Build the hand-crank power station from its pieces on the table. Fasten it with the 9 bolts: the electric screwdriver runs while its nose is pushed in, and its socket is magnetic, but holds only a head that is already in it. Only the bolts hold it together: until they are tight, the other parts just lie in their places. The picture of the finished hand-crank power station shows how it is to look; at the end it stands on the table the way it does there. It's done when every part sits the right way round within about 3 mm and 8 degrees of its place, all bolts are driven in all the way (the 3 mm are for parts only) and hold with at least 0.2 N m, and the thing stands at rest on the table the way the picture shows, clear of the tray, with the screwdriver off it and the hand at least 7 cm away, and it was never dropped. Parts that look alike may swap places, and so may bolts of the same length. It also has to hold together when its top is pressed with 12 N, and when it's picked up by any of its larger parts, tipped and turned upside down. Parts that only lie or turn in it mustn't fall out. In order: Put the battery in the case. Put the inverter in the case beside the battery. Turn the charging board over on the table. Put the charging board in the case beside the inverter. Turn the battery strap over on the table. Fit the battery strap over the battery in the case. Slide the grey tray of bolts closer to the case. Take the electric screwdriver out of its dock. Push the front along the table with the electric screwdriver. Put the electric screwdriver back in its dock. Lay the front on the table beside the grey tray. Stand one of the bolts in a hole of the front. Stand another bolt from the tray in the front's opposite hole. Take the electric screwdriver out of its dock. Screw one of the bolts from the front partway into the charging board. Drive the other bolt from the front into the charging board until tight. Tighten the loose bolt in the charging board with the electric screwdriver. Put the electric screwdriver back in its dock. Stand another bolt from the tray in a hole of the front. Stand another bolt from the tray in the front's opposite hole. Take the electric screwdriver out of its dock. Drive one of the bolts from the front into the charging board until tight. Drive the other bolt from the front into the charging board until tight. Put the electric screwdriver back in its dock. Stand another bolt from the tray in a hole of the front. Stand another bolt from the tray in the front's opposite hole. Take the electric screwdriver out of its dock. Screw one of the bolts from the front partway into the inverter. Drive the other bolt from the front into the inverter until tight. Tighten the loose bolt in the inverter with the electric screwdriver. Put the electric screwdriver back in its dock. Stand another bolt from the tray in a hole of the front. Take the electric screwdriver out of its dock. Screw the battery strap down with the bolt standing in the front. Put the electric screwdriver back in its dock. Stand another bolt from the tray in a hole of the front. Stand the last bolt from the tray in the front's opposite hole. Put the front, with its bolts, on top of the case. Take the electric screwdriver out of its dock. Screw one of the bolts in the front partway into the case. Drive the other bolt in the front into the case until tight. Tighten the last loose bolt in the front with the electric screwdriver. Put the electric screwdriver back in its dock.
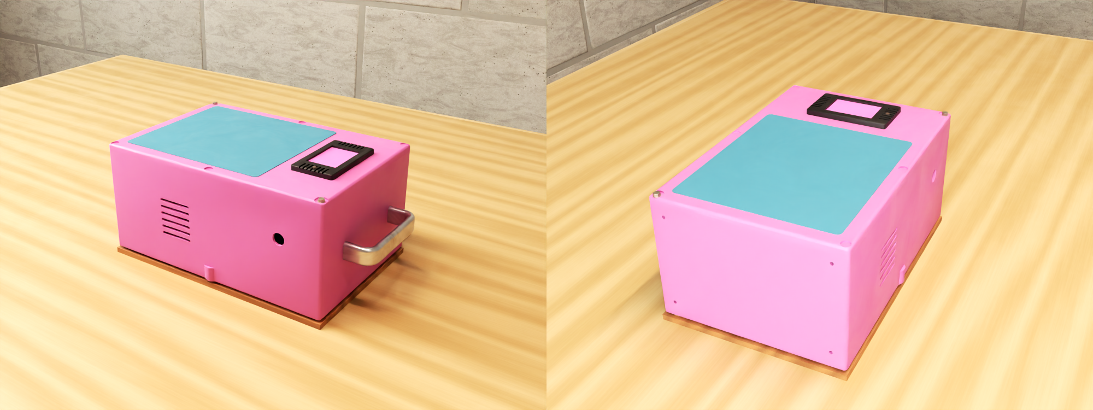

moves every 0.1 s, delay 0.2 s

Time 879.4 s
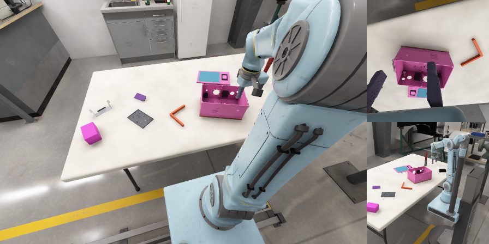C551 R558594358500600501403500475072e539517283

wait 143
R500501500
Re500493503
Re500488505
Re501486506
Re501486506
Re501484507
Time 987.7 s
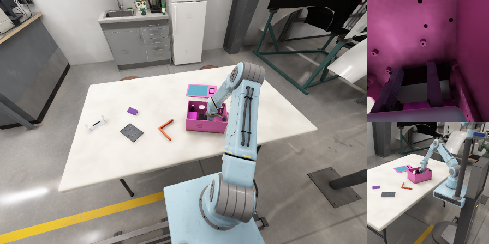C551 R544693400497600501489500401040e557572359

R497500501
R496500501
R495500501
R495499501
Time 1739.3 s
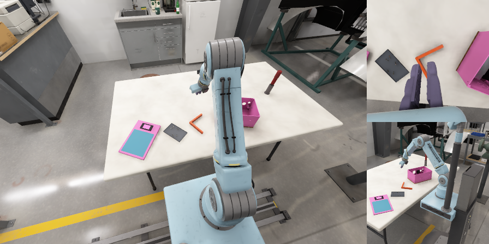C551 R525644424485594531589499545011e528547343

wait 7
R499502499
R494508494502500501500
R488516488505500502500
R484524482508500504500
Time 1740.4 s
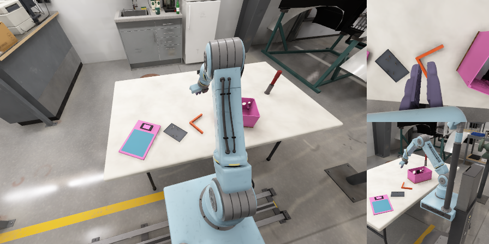C551 R524645423484593532589499545011e528547342

R482529479509500505500
R484526480508500504500
R486522482507500504500
R487520484506500503500
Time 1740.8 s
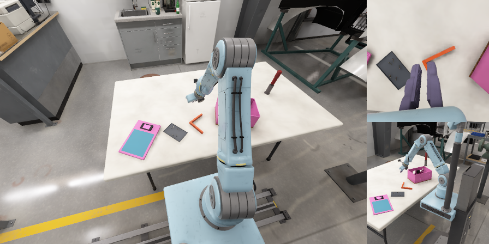C551 R517656415479588543589499545011e538547343

R487521484506500503500
R483523481507500504500e551534516
R483525479508500505500
R481527478509500505500
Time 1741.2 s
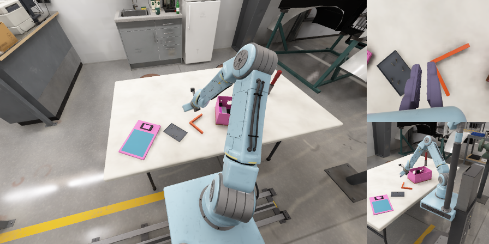C551 R511666407475582551590499544011e559557349

R476531476511500505500
R476533475511500506500
R478533476511499506500
R480531478510500505500
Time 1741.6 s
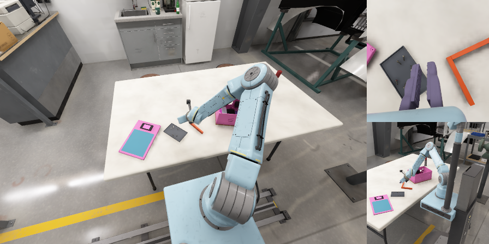C551 R500680396469570564590500544011e571581358

R482530481508500504500
R487524491506500502500
R492519498503500501500
R496511501
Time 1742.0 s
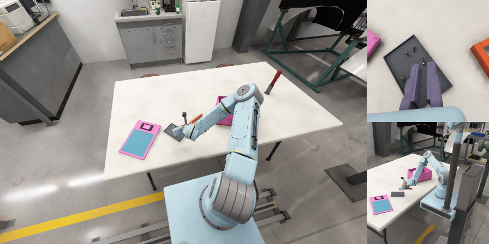C551 R494691390466562571590499544011e571605365

hold
hold
hold
hold
hold
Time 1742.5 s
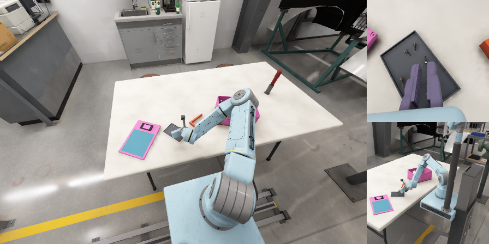C551 R493694390465561571590499544011e570608366

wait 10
R499502502
R498504504500499500500
R498505504
R498504503500499500500
R498504503
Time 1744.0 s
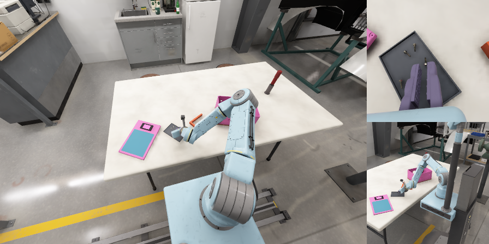C551 R492695392465561571589499545011e570609366

R498504504500499500500
R497504504
R497504504
R497504503500499500500
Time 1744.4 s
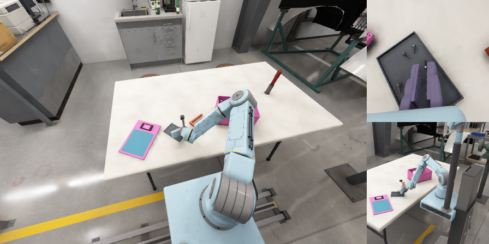C551 R491697393464561570589499546011e569610366

R498504502
R499505502
R499505501
R499504500
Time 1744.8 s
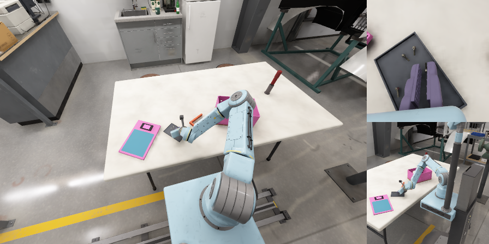C551 R490699394463561570588499547011e568612367

hold
R500502500
R500502500
R500500500
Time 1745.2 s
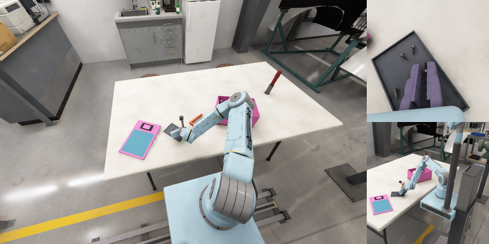C551 R490700394463561570588499547011e568613367

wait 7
R500500500500500500489
hold
hold
hold
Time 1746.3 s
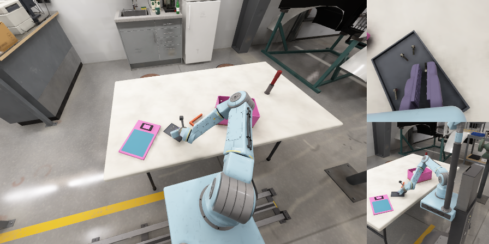C551 R490700394463561570588499547007e568613367

hold
hold
hold
hold
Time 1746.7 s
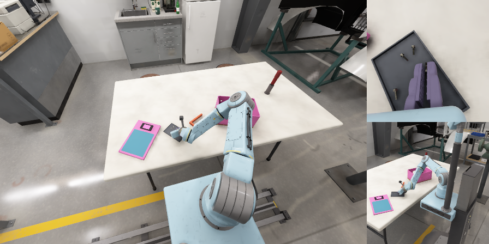C551 R490700394463561570588499547006e568613367

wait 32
R500498500500499499500
R500493501501497497500
R498489501502495493500
R496491501504490487500
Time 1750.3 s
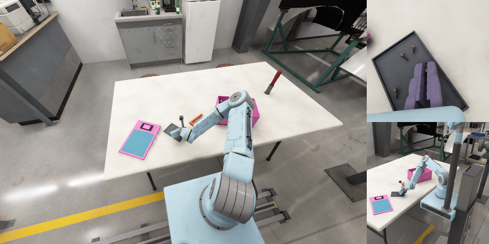C551 R490698394463562570587497549006e568611367

R494495500505484481500
R492497500505480478500
R491497501505479476500
R492497501505478476500
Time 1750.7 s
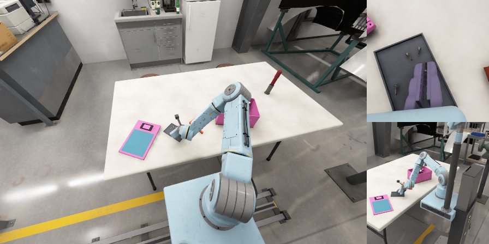C551 R487696394464566566571473565006e556598368

R492497501505478476500
R492497501505477477500
R491497501505476477500
R491498501504475478500
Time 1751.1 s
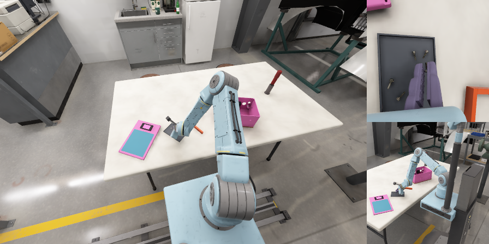C551 R483694395468574559526446580006e537584366

R491498501504475479500
R492498501504475479500
R492498500504474479500
R491497500503474480500
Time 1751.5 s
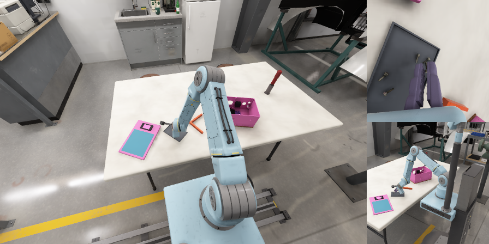C551 R480694395471579554482441579006e520576361

R492497500503474480500
R492497500503473481500
R492497500502472482500
R492497501502472483500
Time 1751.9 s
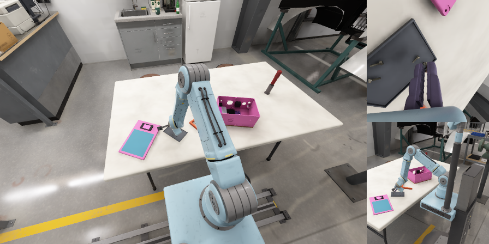C551 R476692395476585547437450559006e506571355

R492497501502472483500
R491497501501472483500
R491497501501471484500
R491497501501470485500
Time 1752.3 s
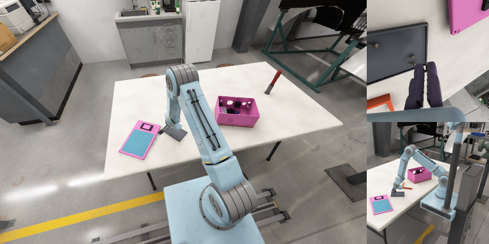C551 R473691396480590539408469524006e497569350

R492497501500471485500
R492497500500471486500
R492497501499470487500
R492498501499469488500
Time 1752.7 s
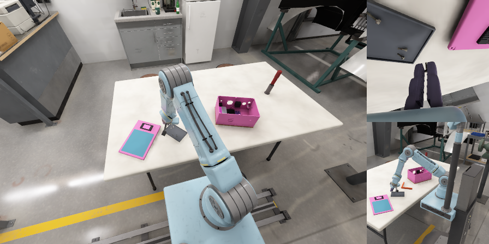C551 R469690396485594532402491481006e493569348

R492498501499469488500
R491498500498469489500
R491497500498469490500
R492497501498469490500
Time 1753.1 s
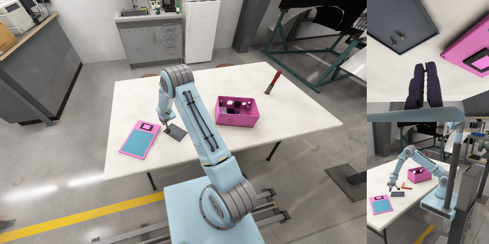C551 R465689396490597522425507434006e496570350

R491498500497468491500e515508512
R491498500497468492500
R492497502497468492500
R491497501496468493500
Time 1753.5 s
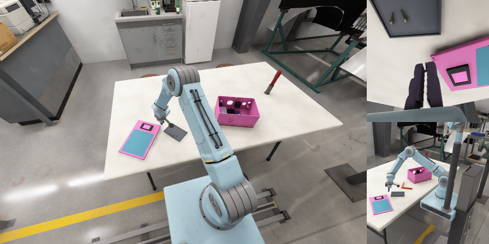C551 R462688396494599516460512409006e501573354

R492498501495468494500
R493498501495469494500
R493501500496472495500
R494507500497480497500
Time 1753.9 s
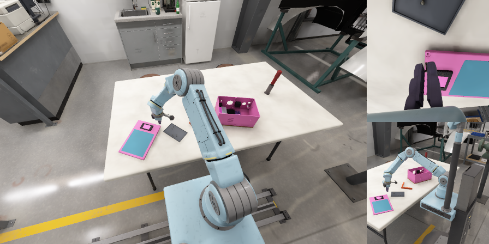C551 R458687397499600507508507401006e504578358

R498511500498488499500
R499507500
R500502500500499500500
hold
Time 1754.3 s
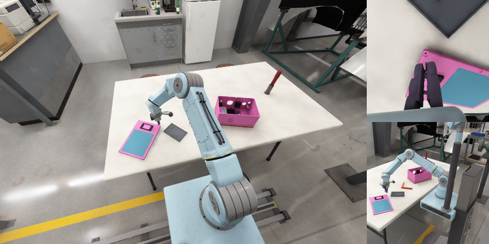C551 R457690397500600504528504404006e504582360

hold
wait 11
R500502500
R501505501
R501506501
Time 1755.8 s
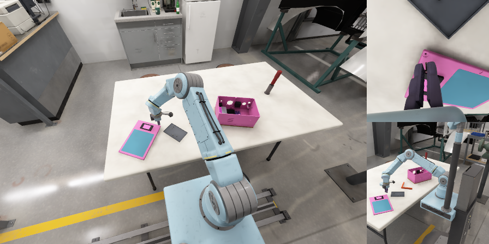C551 R457690397500600504528504404006e504583360

R501506501
R501505501
R501506501501499500500
R501506501
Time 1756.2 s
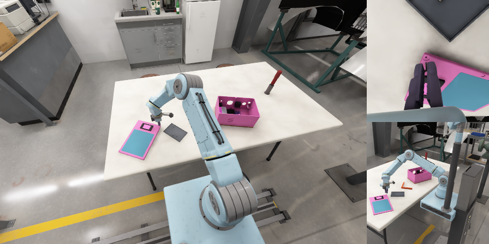C551 R457692398500600504528504404006e504584361

R500505501500500500500
R500503501
R500502500
R500502500
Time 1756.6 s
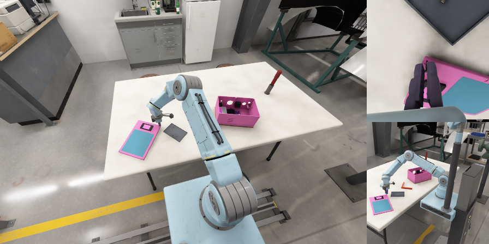C551 R458695398500600504529504404006e504586361

R500502500
R500502500500500501500
R500501499499500503500
R500501500498500506500
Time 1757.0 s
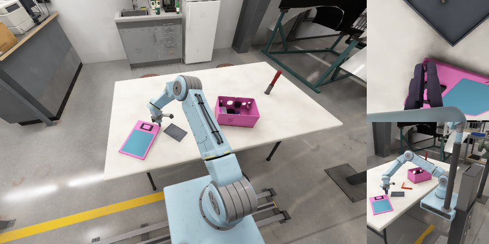C551 R458695398500600504529504404006e504586361

R501501501497500510500
R501501501497500512500
R501501500497500513500
R502502500496500513500
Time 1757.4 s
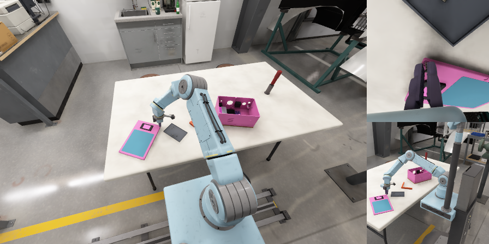C551 R458696398487599501528505404006e512588364

R502501501496500513500
R501501501496500513500
R501501501497500511500
R501501500498501509500
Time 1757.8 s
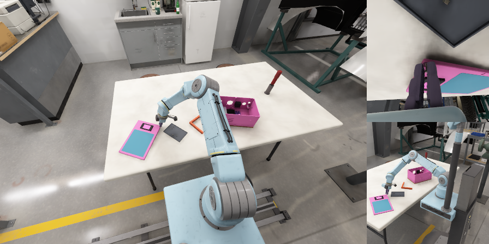C551 R458696398468595495528505404006e526593368

R501501500499501505500
R501501500499500503500
hold
hold
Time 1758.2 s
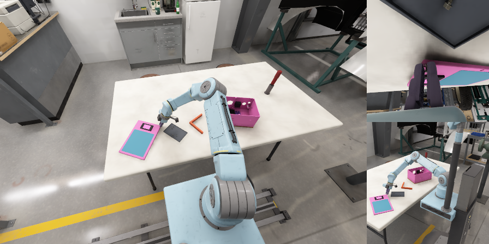C551 R459697398460591494527505404006e533597370

hold
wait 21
R500500500500500500514
R500500500500500500505
hold
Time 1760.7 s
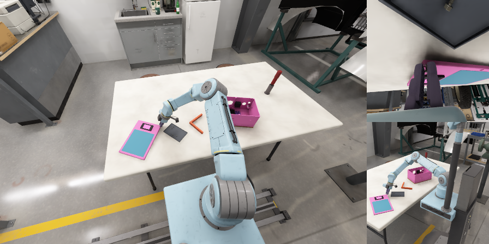C551 R459697398459591493527505404006e533598370

hold
hold
R500499500
R501497500
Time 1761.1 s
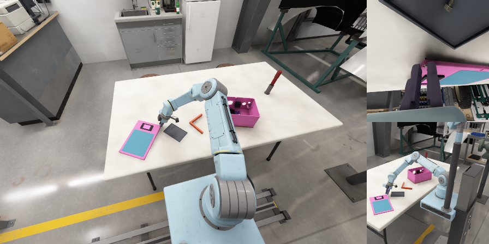C551 R459697398459591493527505404011e533598370

R502495500
R502495500
R501493500
R501490500
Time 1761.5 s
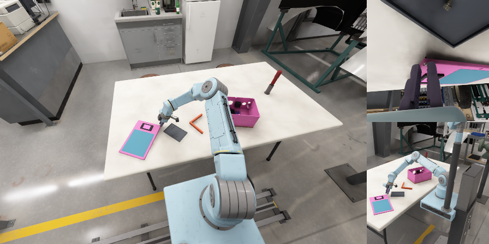C551 R459695398459591493527505404011e534596370

R502487500
R502484500
R501487500
hold
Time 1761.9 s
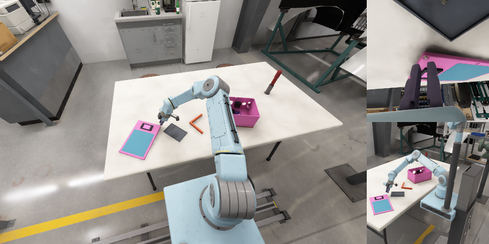C551 R460690398459591493527505404011e535592369

hold
hold
hold
hold
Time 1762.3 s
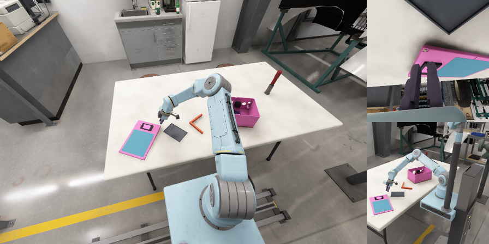C551 R460688398459591493527505404011e535591368

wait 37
R500500500500500499500
R502501500498502495500
R504501499496505489500
R506502498494509483500
R508502498493511477500e460491493
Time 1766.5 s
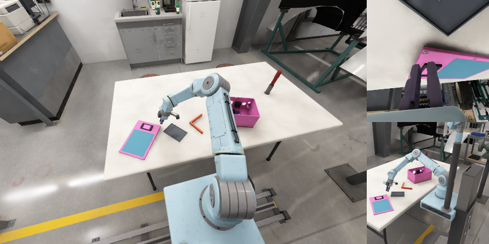C551 R461689398466594492523500403011e531589368

R510502498493513473500
R511502498494514472500
R510502498496514471500
R511502499497514470500
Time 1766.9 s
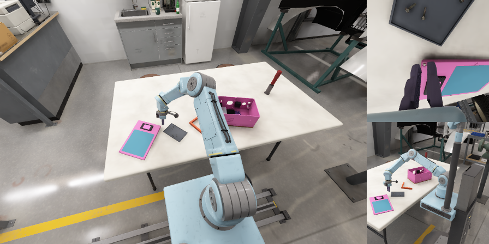C551 R466690397504599484498484401011e513587364

R510501498498514470500
R511501498499513470500
R510501498501512471500
R509502498502510472500
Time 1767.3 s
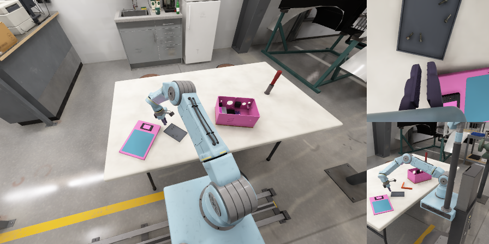C551 R470690396537590478475487404011e493594359

R509506497502508478500
R509512497501505486500
R507510498
R503505499500500498500
